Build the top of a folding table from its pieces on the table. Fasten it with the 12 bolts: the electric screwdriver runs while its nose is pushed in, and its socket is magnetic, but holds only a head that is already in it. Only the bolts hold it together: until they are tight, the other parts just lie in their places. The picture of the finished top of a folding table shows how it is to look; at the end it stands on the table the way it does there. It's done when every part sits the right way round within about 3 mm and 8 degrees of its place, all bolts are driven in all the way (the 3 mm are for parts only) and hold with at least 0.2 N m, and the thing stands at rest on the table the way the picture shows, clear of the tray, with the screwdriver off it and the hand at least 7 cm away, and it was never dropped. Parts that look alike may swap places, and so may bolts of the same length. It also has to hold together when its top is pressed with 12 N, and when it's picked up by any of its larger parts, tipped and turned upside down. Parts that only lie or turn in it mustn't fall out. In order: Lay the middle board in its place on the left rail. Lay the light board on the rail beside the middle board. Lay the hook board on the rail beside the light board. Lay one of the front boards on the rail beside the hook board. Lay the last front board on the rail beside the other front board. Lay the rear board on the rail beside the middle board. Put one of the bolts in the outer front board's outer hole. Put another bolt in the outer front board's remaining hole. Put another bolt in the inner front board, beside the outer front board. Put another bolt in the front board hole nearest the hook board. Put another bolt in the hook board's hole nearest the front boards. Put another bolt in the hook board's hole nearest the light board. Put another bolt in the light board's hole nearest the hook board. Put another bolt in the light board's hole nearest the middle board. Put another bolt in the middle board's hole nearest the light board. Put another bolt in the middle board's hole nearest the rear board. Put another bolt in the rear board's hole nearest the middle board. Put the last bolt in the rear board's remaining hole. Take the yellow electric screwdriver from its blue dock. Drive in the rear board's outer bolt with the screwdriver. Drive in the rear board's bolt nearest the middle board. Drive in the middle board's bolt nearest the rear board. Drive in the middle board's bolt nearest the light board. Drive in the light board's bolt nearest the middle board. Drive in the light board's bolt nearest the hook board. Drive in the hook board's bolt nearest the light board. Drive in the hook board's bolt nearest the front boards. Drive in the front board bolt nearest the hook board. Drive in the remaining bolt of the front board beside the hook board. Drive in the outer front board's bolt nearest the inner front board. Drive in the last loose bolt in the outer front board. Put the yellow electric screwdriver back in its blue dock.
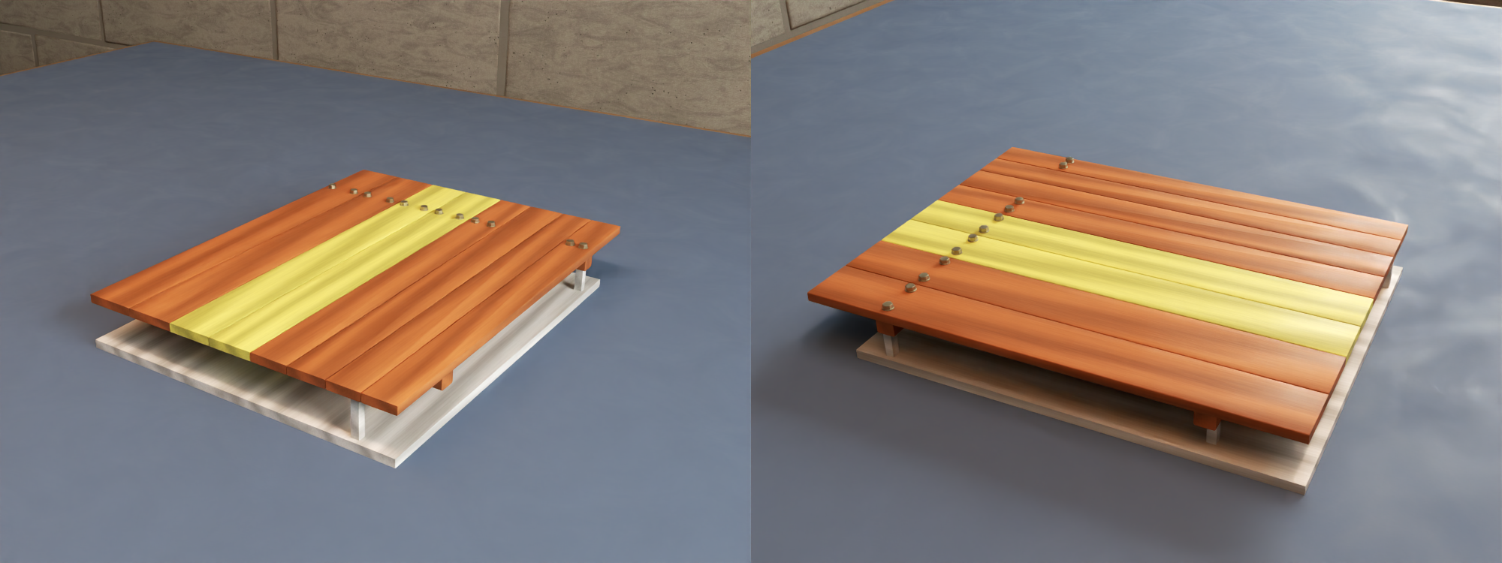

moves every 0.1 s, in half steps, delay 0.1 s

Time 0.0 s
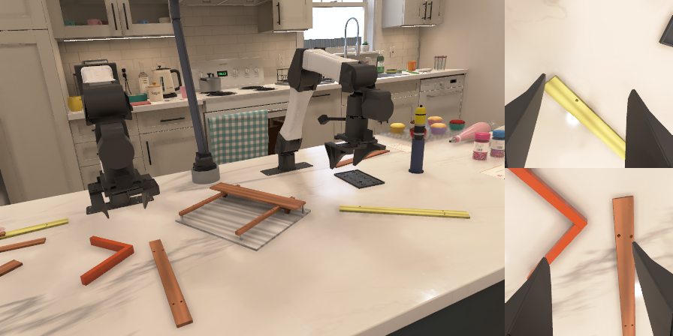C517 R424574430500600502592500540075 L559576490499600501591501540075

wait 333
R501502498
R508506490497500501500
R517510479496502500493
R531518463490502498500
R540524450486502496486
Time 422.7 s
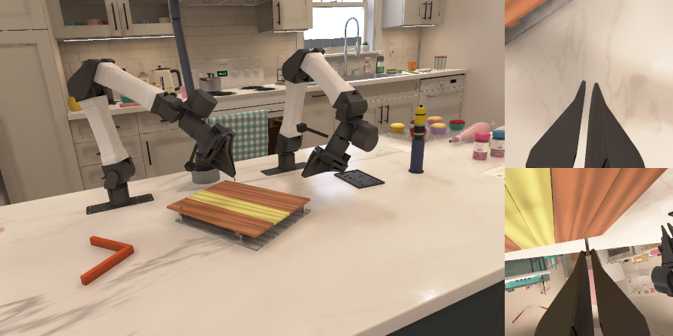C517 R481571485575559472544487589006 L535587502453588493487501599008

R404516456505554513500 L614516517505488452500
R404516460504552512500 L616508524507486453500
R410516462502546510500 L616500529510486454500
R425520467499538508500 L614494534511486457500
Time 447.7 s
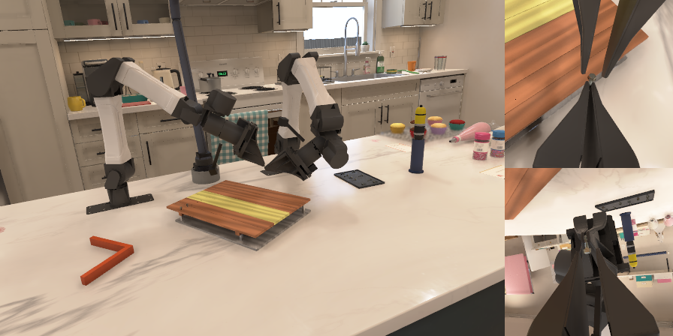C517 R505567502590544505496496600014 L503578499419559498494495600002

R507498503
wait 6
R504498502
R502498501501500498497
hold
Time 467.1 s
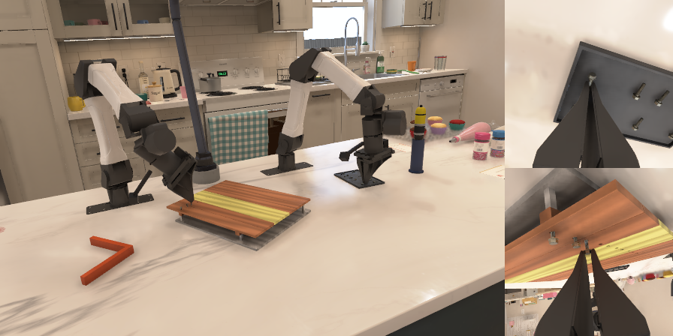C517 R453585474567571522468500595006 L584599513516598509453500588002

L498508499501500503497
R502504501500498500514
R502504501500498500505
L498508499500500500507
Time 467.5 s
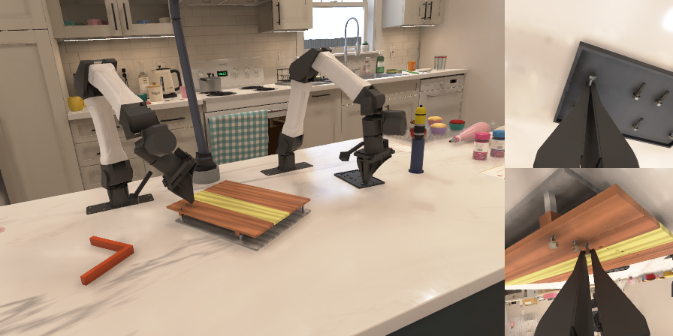C517 R453586474566572522468500595016 L584599512516598509453500588001

L498508499
hold
hold
hold
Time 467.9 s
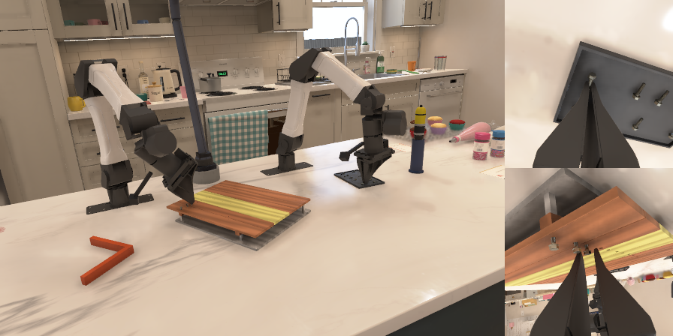C517 R453586474566572522468500595011 L584599512516598509453500588002

hold
hold
hold
hold
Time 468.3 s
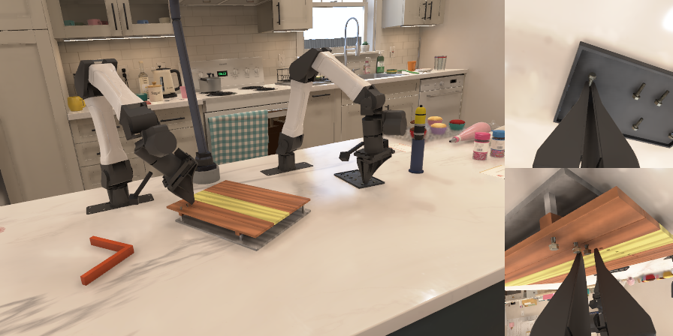C517 R453586474566572522468500595011 L584599512516598509453500588002

hold
hold
hold
hold
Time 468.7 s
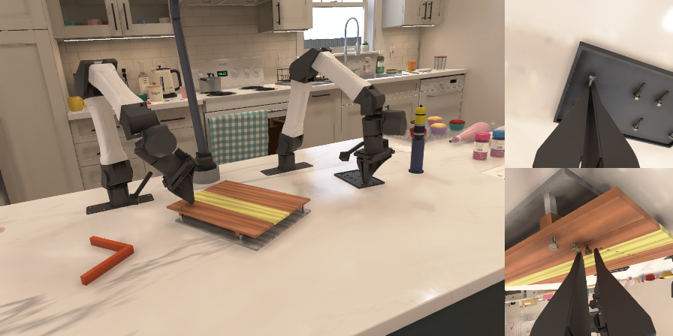C517 R453586474566572522468500595011 L584599512516598509453500588002

hold
hold
hold
hold
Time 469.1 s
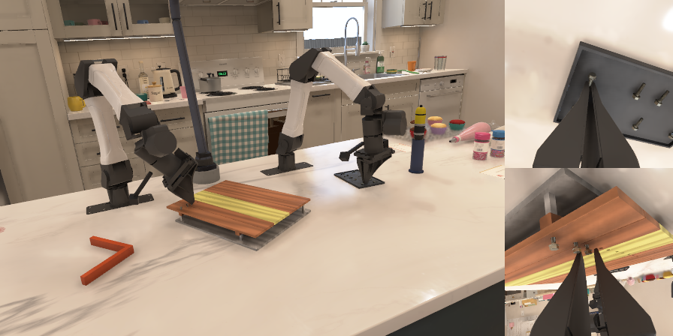C517 R453586474566572522468500595011 L584599512516598509453500588002

hold
hold
hold
hold
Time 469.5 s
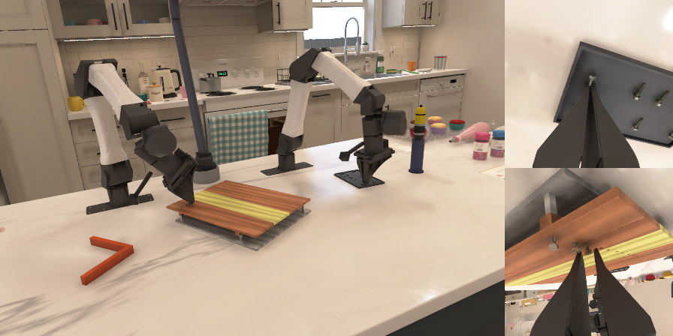C517 R453586474566572522468500595011 L584599512516598509453500588002

hold
hold
hold
hold
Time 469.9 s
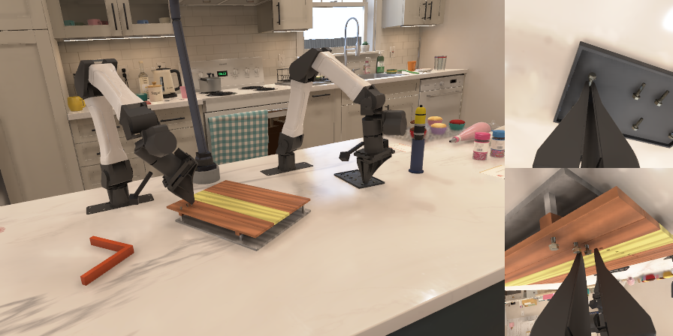C517 R453586474566572522468500595011 L584599512516598509453500588002

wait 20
R502500501 L498506499
R504492502500500500500 L498494499500500500500
R508482501498500499500 L498482499498502499500
R522470498496504498500 L492474494497502501500
R540464502493506497500 L483470484494506504500
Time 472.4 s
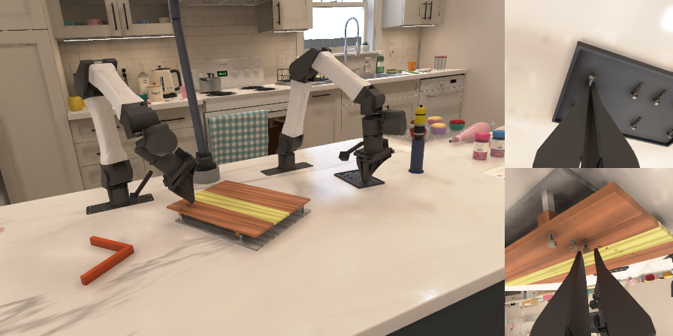C517 R454585474566572522468500595011 L583598513516598509453499588002

R562468513492510494500 L465472475491508511500
R579474524492516492500 L445478466489512517500
R589470535495518487500 L419492460488516528500
R593464543498518480500 L401500457488518534500
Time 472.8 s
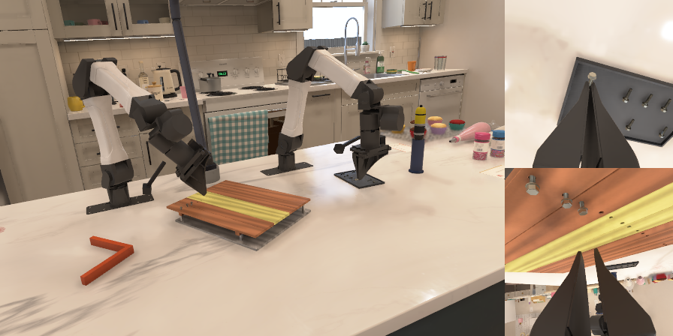C517 R465580476569571514475504597011 L576594509508600504458500591002

R591460551503518477500 L391502459489518537500
R588456558506518474500 L389502465489516537500
R581456566511516474500 L392500474490516539500
R574454572513512473500 L392494483492516540500
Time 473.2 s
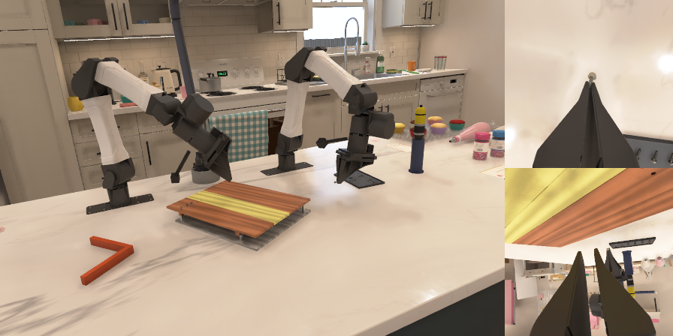C517 R483573486579560505489506599011 L557593500485599495470500595002

R566462566514510476500 L392486490494516541500
R557472556513508479500 L389480495494514541500
R550486540510504487500 L390474500495514543500
R541496526506502492503 L394470506497514544500
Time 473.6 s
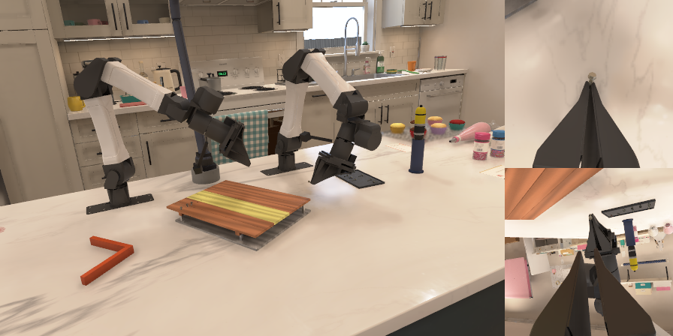C517 R496566499588546503497498600011 L535590497458591492480499598002

R531502513 L395462508497512544500
R520504504 L398462510499512545500
L408462512500510541500
L424464512502508536500
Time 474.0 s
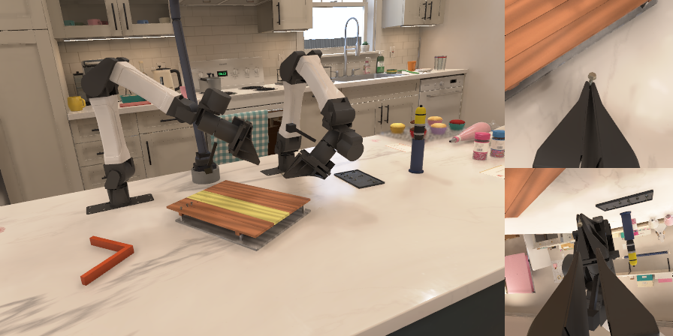C517 R501566502590544504498496600014 L514584498433574495489497599002

L445472512503506525500
L466480508503504519500
R506496500 L482492506
L492498503
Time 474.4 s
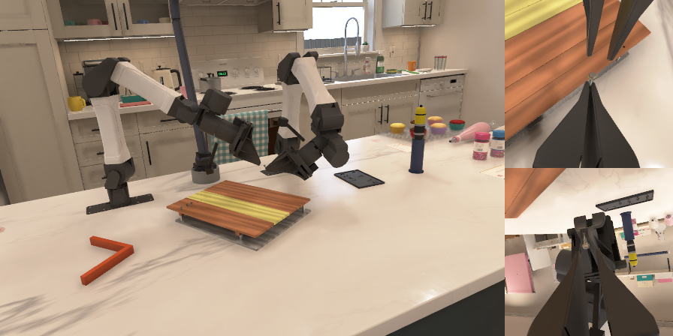C517 R501566502590544504498496600014 L503578499420560498494496600002

hold
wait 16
R504498500
R508500497
R512500498
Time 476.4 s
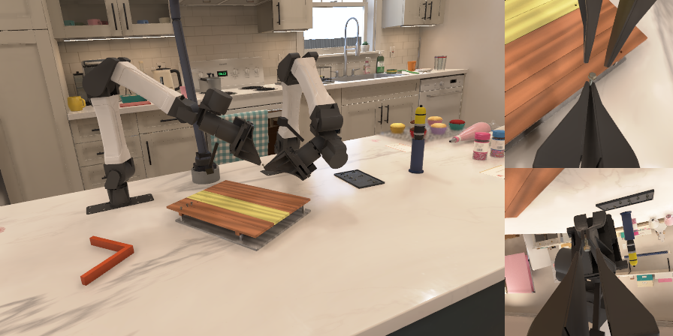C517 R502566501590544504498496600014 L502577499419559499495495600002

R515500500501502498500
R515500500
R514500497
R512498498
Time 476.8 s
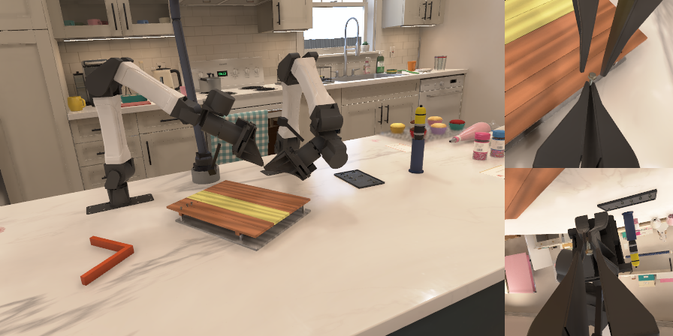C517 R504567501590543503498496600014 L502577499419559499495495600002

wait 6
R504498500
R502498501
R502498501501500498497
hold
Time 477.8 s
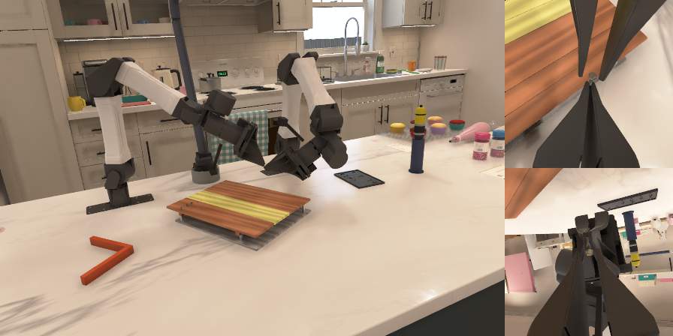C517 R504567501590543503499496600014 L502577499419559499495495600002

R501500503500500500497
hold
R499500497500500500497
R499500497
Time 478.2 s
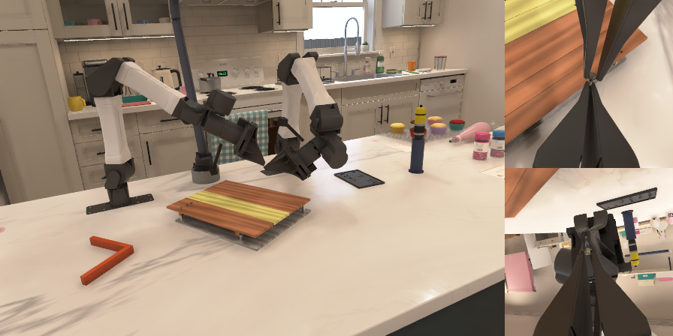C517 R505567501590543503498496600006 L502577499419559498495495600002

hold
hold
hold
R500500500500500500507
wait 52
L497498501502500501514
L497498501502500501507
hold
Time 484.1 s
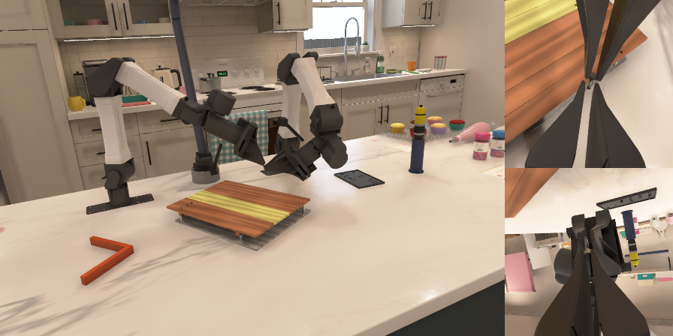C517 R505567501590543503498496600006 L502577499419559499494495600016

L499500502499500502497
R496498498 L502498501
R492494499 L508494501500500500500
R483492495 L517492501499502497500
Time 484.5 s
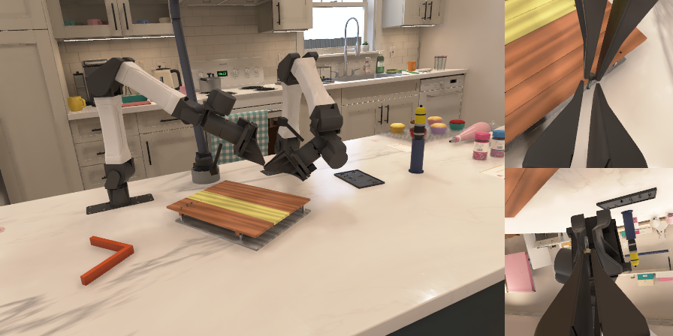C517 R504567501590543503498496600006 L503577499419558498494495600011

R469494485497498503500 L525488502495504496500
R455502473494496508500 L528488505489508495500
R443512461492494514500 L531490513479514493503
R429522451490492520500 L533498520470520490500
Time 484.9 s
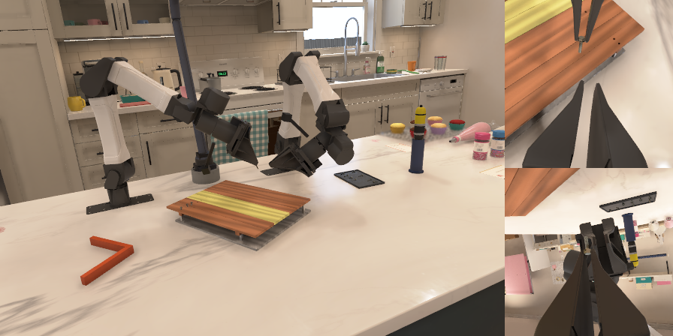C517 R498566497589546504497498600006 L507575500420561498498501600011

R417532444488490523500 L534506527461526484497
R410534445490488524500 L533512531456532482500
R403530451493488523500 L532514533456536480500
R401526461496486520500 L533518531458536480500
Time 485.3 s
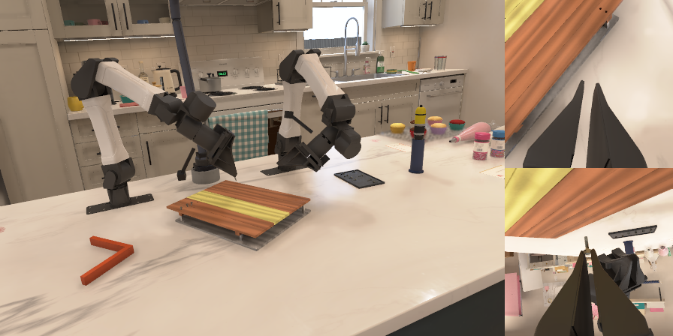C517 R482572486580559506490504599006 L514577506426568496519526595010

R401524472499486519500 L534518532458536480500
R409524479502486516500 L539520531461538479500
R422524485504488512500 L543520533462540478503
R444526490503492508500 L543522531462540478500
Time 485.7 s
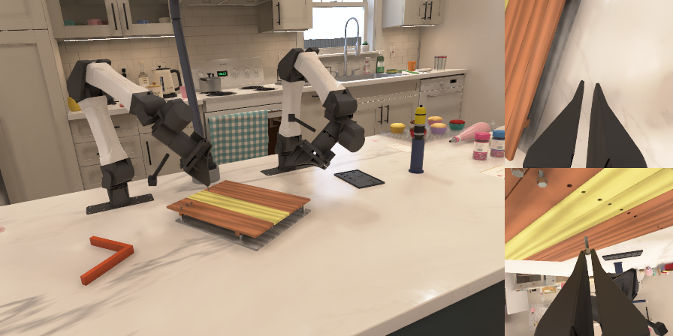C517 R463576480572568512480503598006 L521580512435576494546546576010

R466528492505496504500 L544522529464542478497
R482526492503498503500 L547524528466544477497
R490520494 L549524527469544476500
R495516496 L554524527469544476500
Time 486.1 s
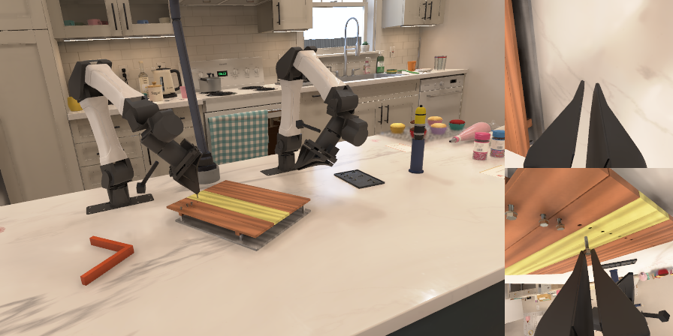C517 R457581479569570516477501597006 L530585518445583492572552546010

L555520525471546477500
L555516525473546476500
L555512523473548476500
L557510524478548476503
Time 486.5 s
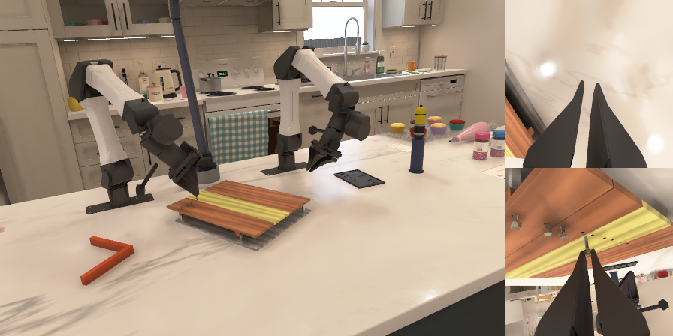C517 R457582478569571516477501597006 L541588523456589491589545510010

L558508522480550476500
L556506521482550475497
L557502519482550475500
L559498520485552474500
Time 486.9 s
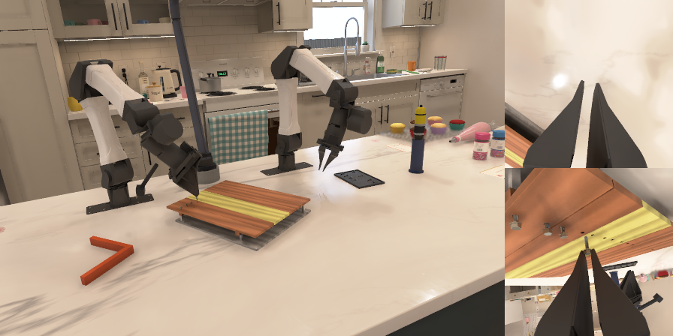C517 R457582478569571516477501597006 L552590527468595492592528473010

L561496521488552476500
L557496519490552476500
L555496519492554477500
L547500517496550479503
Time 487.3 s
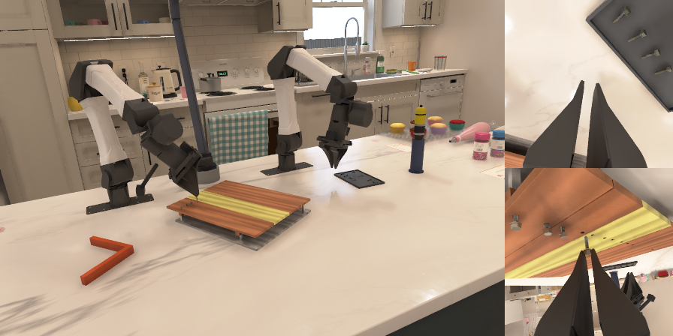C517 R457582478569571516477501597006 L564589531481598493579511440010

L542506513498544480500
L533514509500536485497
L523524507501524492500
L515526506502514496500
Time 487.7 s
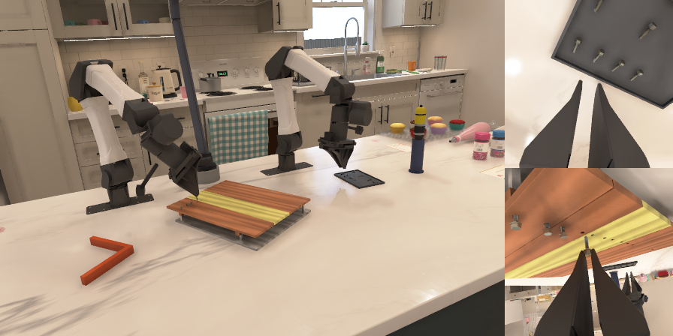C517 R457582478569571516477501597006 L571591533491600496559502419013

L507524505501506498507
L501518503
hold
hold
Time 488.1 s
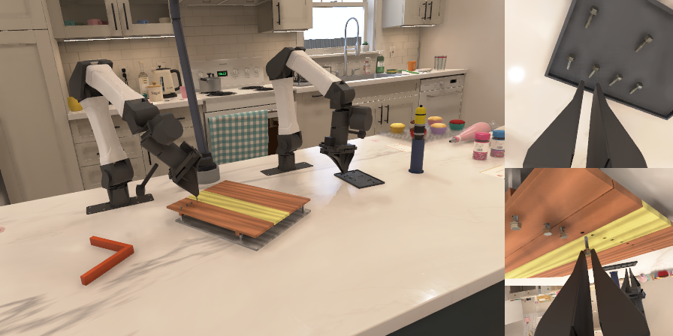C517 R457582478569571516477501597006 L572595533492600496556501417010

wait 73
L500506500
R500504500 L499508497
R500506500 L500512500
R502508496 L501514498
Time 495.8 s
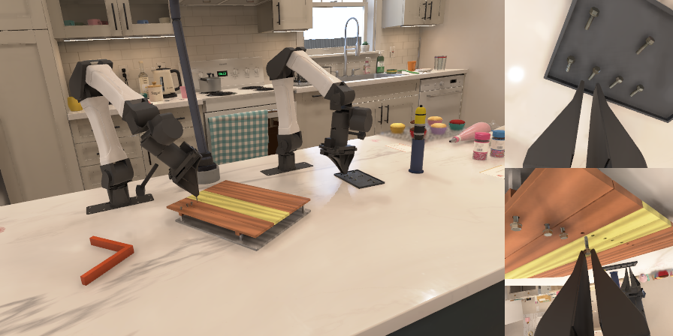C517 R457583478569571516477501597006 L572595533492600496556501417010

L500516500
R501506498 L502514501
R500508500 L500512500
R500508500
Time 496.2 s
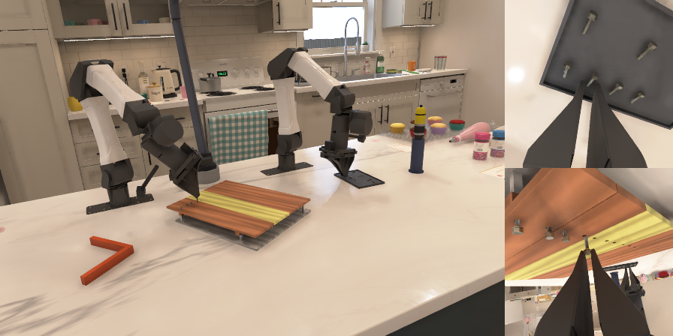C517 R457584478569571516477501597006 L572598533492600496556501417010

R498508499 L499506502
hold
R497508501502500501500 L499506502502500501500
hold
hold
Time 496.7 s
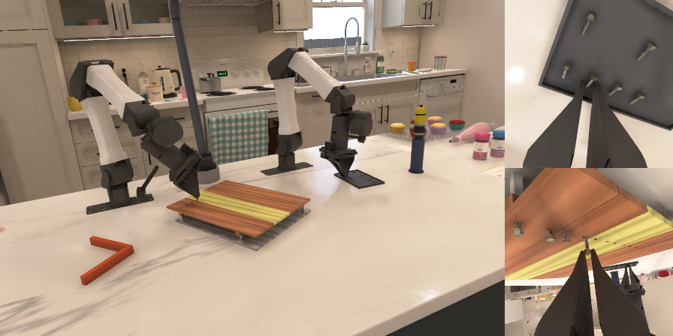C517 R457584478569570516477500597006 L572598533492600496556501417010

hold
hold
hold
hold
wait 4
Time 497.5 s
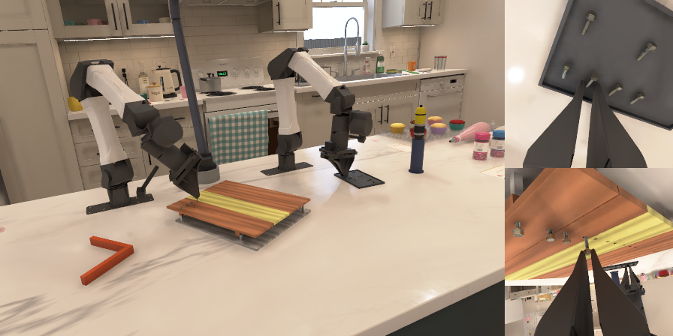C517 R457584478569570516477500597006 L572598533492600496556501417010

hold
R498506499 L499506502502500501497
R498502499500500500500
R498502499501500498500 L500506500502500501507
hold
R498504499
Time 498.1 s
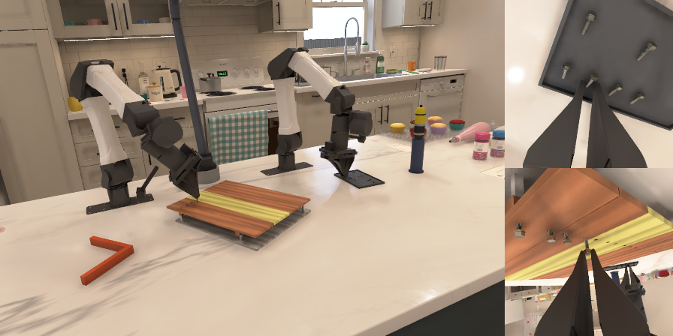C517 R457584478570570516478500597006 L572598533492600496556501417010

hold
L500506500502500501497
R498502499
L499506502
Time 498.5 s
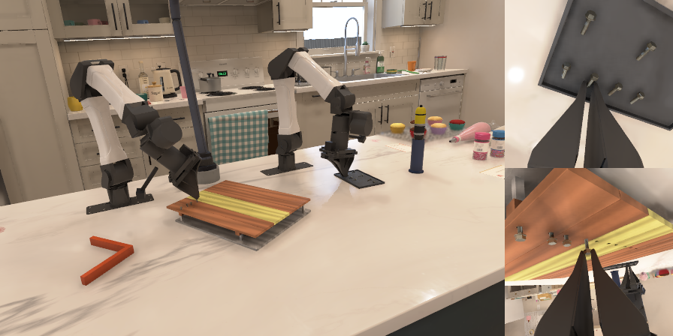C517 R457584478570570516478500597006 L572598533492600496556501417002

hold
hold
hold
hold
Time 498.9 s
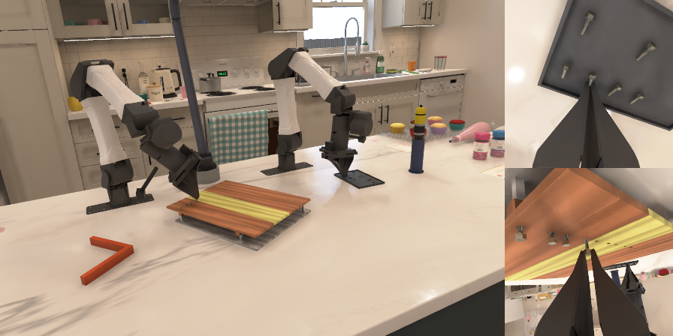C517 R457584477570570516477500597006 L572598533492600496556501417002

hold
hold
hold
hold
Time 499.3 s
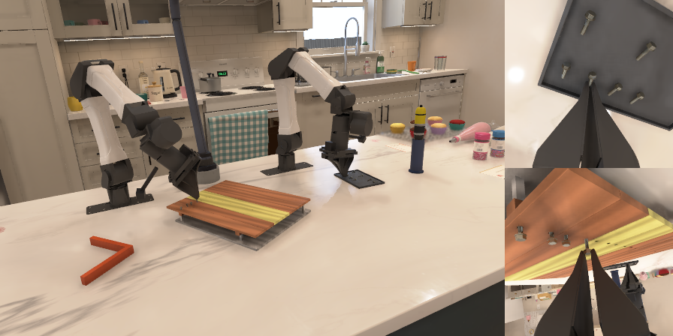C517 R457584477570570516477500597006 L572598533492600496556501417002

hold
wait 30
R499504502
R501504503
R502506501502500501500
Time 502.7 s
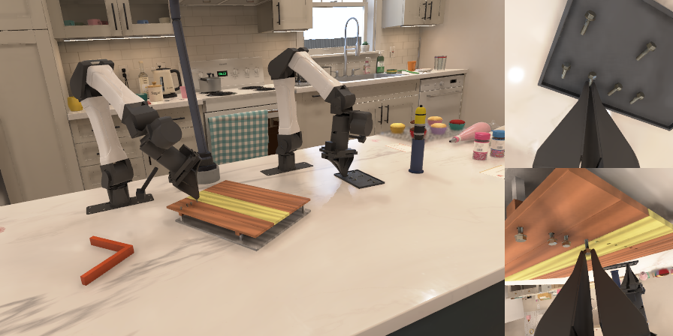C517 R457584478570569516477500597006 L572598533492600496556501417002

R502508501
R502508501
R502504501500500500514
R502504501500500500505
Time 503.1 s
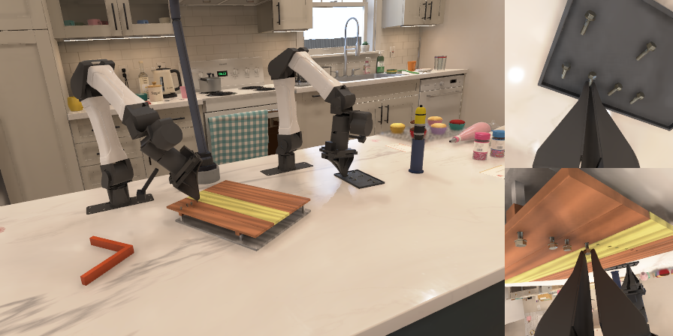C517 R457585478570570517477499597006 L572598533492600496556501417002

R500504500
hold
hold
hold
